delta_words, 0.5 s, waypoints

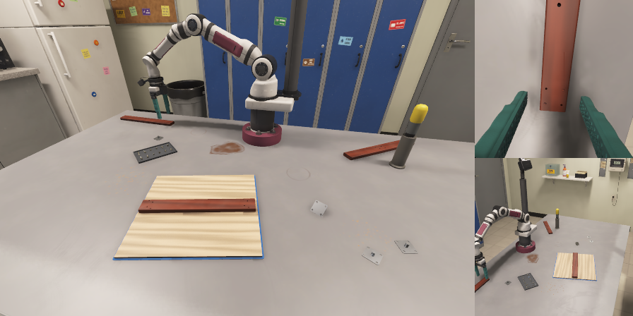R -374 378 1052, 4 100 -2, 32 0 95, 64. Camera 434, -1 52 85, 100 2 0

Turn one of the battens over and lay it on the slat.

R left 105 away 37 tipaway 6 tipleft 16
